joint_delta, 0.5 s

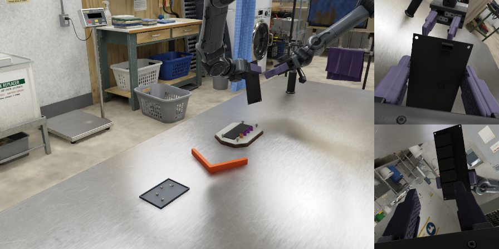R joints 35 36 -87 79 -11 36 60, 375 11 172, 1 98 -20, -86 11 49, 46. L joints 39 57 -90 88 -14 45 -124, 365 155 198, 1 -96 -29, -88 -14 45, 66. Torso joints 601. Base. Camera -501 1130 513, 73 -56 -39, -61 -80 0

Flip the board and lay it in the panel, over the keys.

R588564465577383320520500 L564571443623398238442490 B500500500
